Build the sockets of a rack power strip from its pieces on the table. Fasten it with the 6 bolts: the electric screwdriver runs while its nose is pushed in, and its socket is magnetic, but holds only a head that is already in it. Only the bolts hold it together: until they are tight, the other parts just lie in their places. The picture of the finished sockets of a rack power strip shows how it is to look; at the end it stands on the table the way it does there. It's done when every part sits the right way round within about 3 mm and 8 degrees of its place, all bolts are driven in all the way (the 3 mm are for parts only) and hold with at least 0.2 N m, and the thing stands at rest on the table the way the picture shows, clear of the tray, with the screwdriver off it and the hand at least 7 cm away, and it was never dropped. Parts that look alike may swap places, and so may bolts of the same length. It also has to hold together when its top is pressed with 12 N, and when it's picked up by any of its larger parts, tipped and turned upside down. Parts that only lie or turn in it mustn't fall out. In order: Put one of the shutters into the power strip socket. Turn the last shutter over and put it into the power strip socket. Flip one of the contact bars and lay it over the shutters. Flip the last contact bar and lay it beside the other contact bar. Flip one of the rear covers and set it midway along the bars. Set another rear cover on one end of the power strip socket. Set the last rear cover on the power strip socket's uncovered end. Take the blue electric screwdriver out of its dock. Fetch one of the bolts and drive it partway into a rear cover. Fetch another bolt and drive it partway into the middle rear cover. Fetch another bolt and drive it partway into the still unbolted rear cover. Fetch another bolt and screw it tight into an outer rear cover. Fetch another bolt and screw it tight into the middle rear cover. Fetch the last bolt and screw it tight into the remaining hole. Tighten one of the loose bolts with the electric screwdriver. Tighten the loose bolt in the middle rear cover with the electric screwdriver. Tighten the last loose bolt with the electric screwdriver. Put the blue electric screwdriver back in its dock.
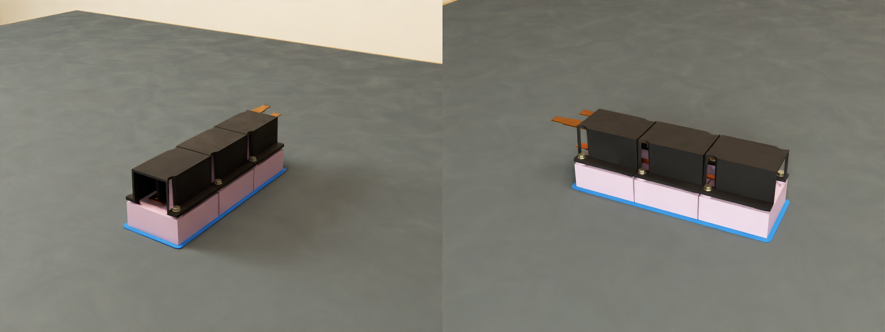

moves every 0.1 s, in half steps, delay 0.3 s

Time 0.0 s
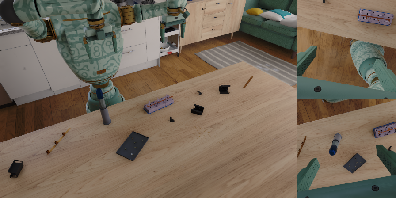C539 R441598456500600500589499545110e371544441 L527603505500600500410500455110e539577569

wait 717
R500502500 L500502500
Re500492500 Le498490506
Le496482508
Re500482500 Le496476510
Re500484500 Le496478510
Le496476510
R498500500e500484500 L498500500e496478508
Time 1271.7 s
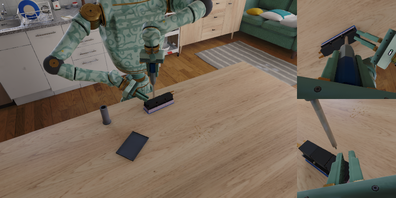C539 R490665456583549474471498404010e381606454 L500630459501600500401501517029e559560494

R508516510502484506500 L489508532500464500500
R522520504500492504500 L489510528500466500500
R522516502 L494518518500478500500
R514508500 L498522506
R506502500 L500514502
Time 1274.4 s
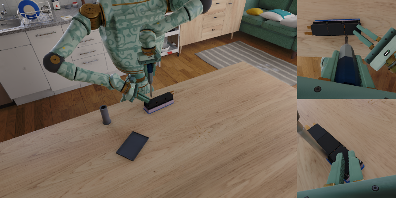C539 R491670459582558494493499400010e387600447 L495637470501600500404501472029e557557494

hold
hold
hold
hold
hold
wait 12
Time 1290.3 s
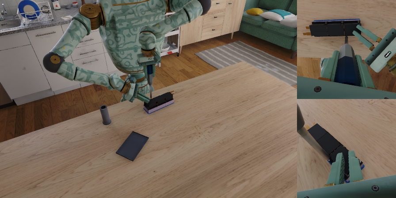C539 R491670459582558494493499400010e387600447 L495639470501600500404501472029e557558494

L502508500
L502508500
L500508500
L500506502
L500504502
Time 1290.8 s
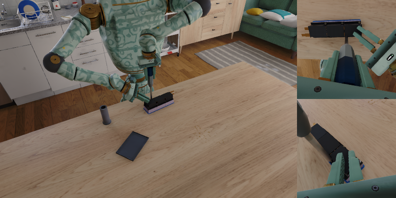C539 R491670459582558494493499400010e387600447 L495642470501600500404501472029e557560493

L500502502
L500502502
hold
L500500500
L500500500
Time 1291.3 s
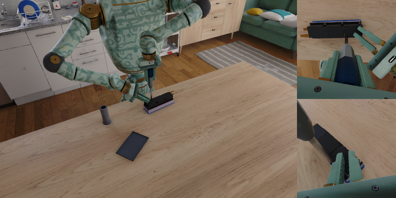C539 R491670459582558494493499400010e387600447 L495644470501600500404501472029e557561493

L500500500
L500500502
L500500502
L500502500
hold
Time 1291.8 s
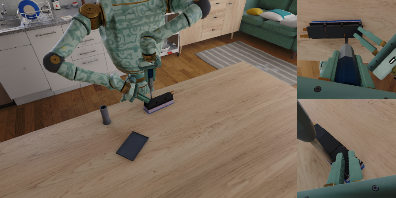C539 R491670459582558494493499400010e387600447 L495644470501600500404501472029e557562493

L500500500
L500500500
hold
L500502502
L502502500
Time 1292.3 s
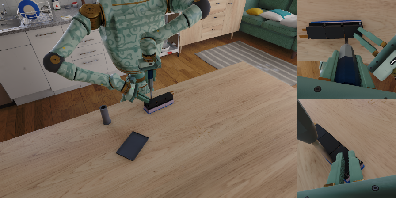C539 R491670459582557494493499400010e387600447 L496645470501600500404501472029e557563493

L500498500
hold
hold
hold
hold
hold
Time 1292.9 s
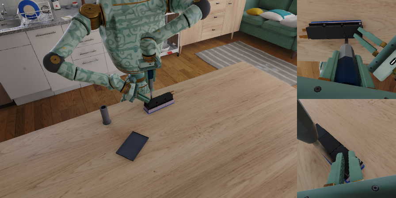C539 R491670459582557494493499400010e387600447 L495645470501600500404501472029e557563493

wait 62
L502496502
L502494502
hold
hold
hold
hold
L500500502
hold
L500500502
L500500500
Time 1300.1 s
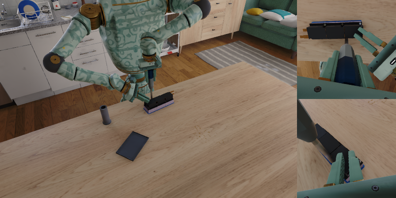C539 R491670459582557494493499400010e387600447 L496645470501600500404501472029e557562493

L500500500
L500500502
L500502502
hold
L500498500
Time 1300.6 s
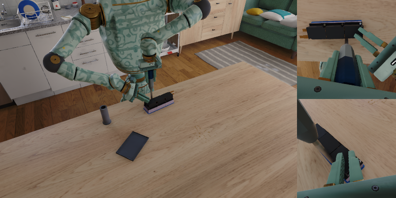C539 R491670459582557494493499400010e387600447 L496645470501600500404501472029e557563493

hold
hold
hold
hold
hold
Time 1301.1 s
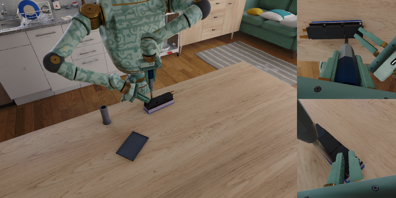C539 R491670459582558494493499400010e387600447 L496645470501600500404501472029e557563493

hold
hold
hold
hold
hold
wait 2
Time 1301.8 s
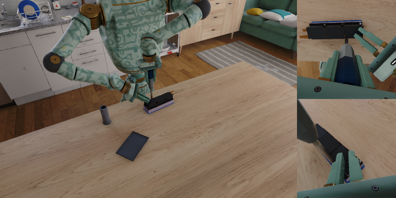C539 R491670459582557494493499400010e387600447 L496645470501600500404501472029e557563493

hold
hold
hold
hold
hold
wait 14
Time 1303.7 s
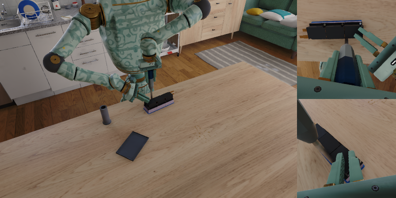C539 R491670459582557494493499400010e387600447 L496645470501600500404501472029e557563493

hold
hold
hold
hold
hold
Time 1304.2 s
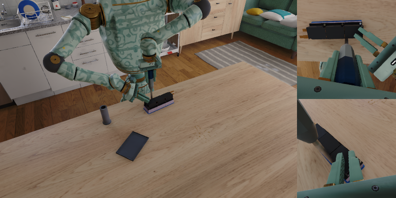C539 R491670459582557494493499400010e387600447 L496645470501600500404501472029e557563493

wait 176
L498500502
hold
hold
L498502500
hold
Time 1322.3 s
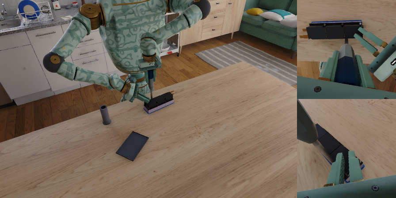C539 R491670459582558494493499400010e387600447 L496645470501600500404501472029e557563493

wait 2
L500504500
L500510500
L500512500
L500510500
L500510500
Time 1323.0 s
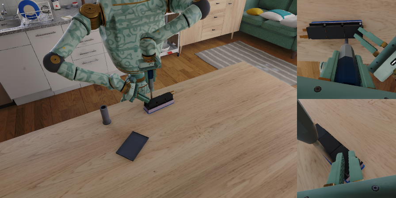C539 R491670459582558494493499400010e387600447 L496646470501600500404501472029e556563493

hold
hold
hold
hold
hold
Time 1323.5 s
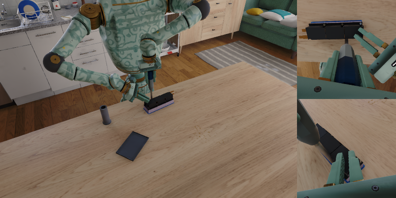C539 R491670459582557494493499400010e387600447 L496647470501600500404501472029e556563493

hold
hold
hold
hold
R500500500
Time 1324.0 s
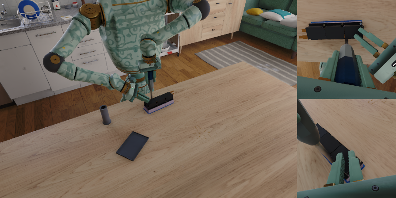C539 R491670459582557494493499400010e387600447 L496647470501600500404501472029e556563493

R500504500
R498510500
R498510500
R500508500
R500506500 L500502500
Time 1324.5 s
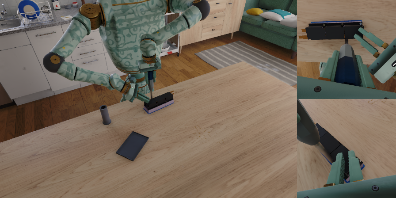C539 R491671459582557494493499400010e387600447 L496647470501600500404501472029e556564493

R500506500 L500498500
L500496500
hold
hold
hold
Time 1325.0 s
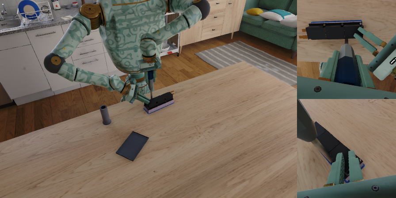C539 R491672459582557494493499400010e387602448 L496646470501600500404501472029e556563493

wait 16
L500504500
L500506500
L500510500
L500512498
hold
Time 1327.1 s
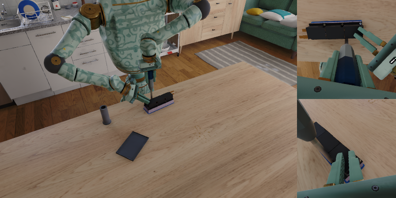C539 R491672459582557494493499400010e387602448 L496646470501600500404501472029e556563493

L500508500
hold
hold
hold
L500508500
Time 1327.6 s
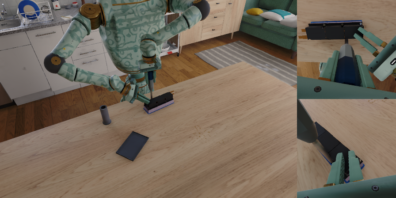C539 R491672459582557494493499400010e387602448 L496647470501600500404501472029e556564493

hold
hold
hold
L500508500
hold
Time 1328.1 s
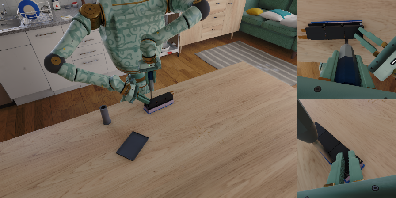C539 R491672459582557494493499400010e387602448 L496647470501600500404501472029e556564493

hold
L500508500
hold
hold
hold
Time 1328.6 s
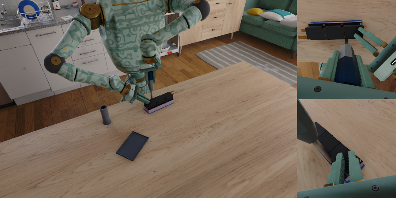C539 R491672459582557494493499400010e387602448 L496647470501600500404501472029e556564493

hold
hold
hold
hold
hold
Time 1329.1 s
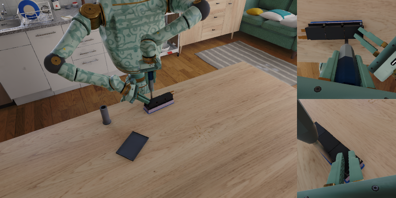C539 R491672459582557494493499400010e387602448 L496648470501600500404501472029e556564493

hold
hold
L500508500
hold
hold
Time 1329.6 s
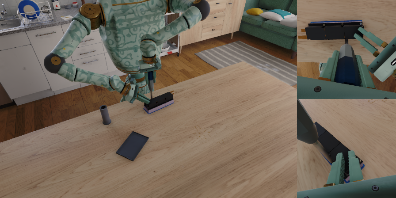C539 R491672459582557494493499400010e387602448 L496648470501600500404501472029e556564493

hold
hold
hold
hold
hold
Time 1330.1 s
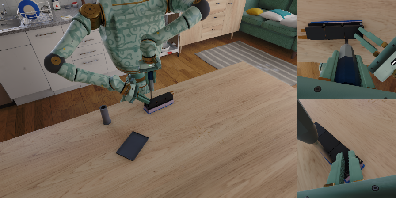C539 R491672459582557494493499400010e387602448 L496648470501600500404501472029e556564493

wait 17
L500500500
L500490500
L500484500
L500484502
L498482502
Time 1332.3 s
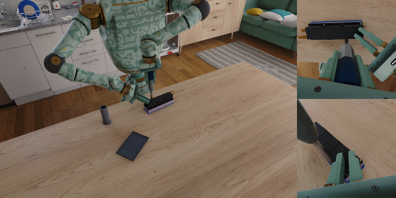C539 R491672459582557494493499400010e387602448 L496647470501600500404501472029e556564493

L498482502
L498464500
L500444500
L500452500
hold
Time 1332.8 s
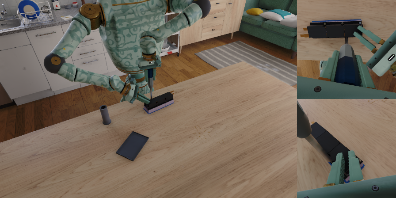C539 R491672459582557494493499400010e387602448 L495643470501600500404501472029e557561493

hold
hold
L500498500
hold
hold
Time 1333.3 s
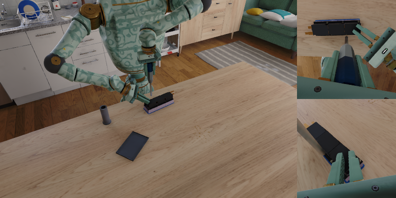C539 R491672459582557494493499400010e387602448 L495635470501600500404501472029e557555494

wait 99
R496504502 L500498500500506500500
R492500502 L500498498500514500500
R490494502 L500498496500524500500
R488486502 L498498494500532500500
R484484502 L498498492500536500500
R484484500 L498496492498538500500
R490488500 L498498494498538500500
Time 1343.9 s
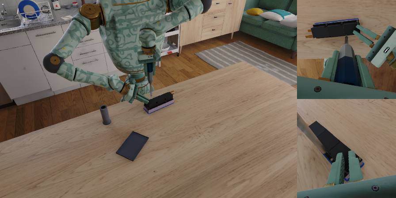C539 R490672459582557494493499400010e386601448 L496635470501600500402501482029e557556494

R496492500 L500498494500538500500
L498498494500538500500
L498498494500536500500
L496498494500536500500
R500500502 L498496494500538500500
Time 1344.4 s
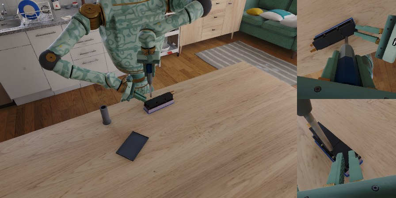C539 R487668459582557494493499400010e383598449 L496635467500600499402501518029e558560494

L498496494500538500500
L500498494500538500500
L498498494500538500500
L498498492500538500500
L496498492500538500500e498522498
